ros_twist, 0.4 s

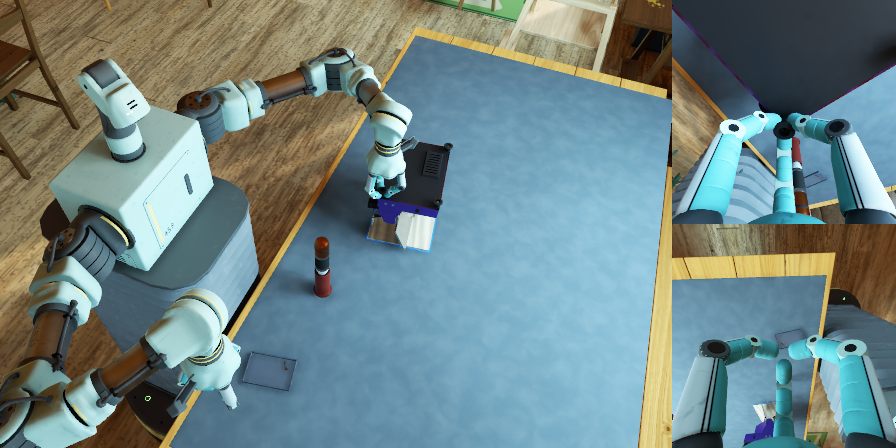R 393 -307 1075, 0 0 -100, -85 52 0, 14, tips 0 -15 132, 13 7 133, -13 7 132. L 465 328 962, 0 -1 -100, 100 4 0, 9, tips 0 13 145, 11 -6 145, -11 -6 145. Base. Camera 725 -583 2034, -24 57 -79, 92 40 1

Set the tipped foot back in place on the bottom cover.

right_twist: {linear: {x: 0.000, y: 0.000, z: 0.000}, angular: {x: 0.00, y: 0.00, z: 0.00}}
right_gripper: {position: 0.014}
right_thumb: {thumb_x: 0.000, thumb_y: 0.000, thumb_z: 0.000}
right_index: {index_x: 0.000, index_y: 0.000, index_z: 0.000}
right_middle: {middle_x: 0.000, middle_y: 0.000, middle_z: 0.000}
left_twist: {linear: {x: 0.000, y: 0.000, z: 0.000}, angular: {x: 0.00, y: 0.00, z: 0.00}}
left_gripper: {position: 0.009}
left_thumb: {thumb_x: 0.000, thumb_y: 0.005, thumb_z: 0.001}
left_index: {index_x: 0.003, index_y: -0.003, index_z: 0.000}
left_middle: {middle_x: -0.004, middle_y: -0.001, middle_z: 0.002}
cmd_vel: {linear: {x: 0.000, y: 0.000}, angular: {z: 0.000}}
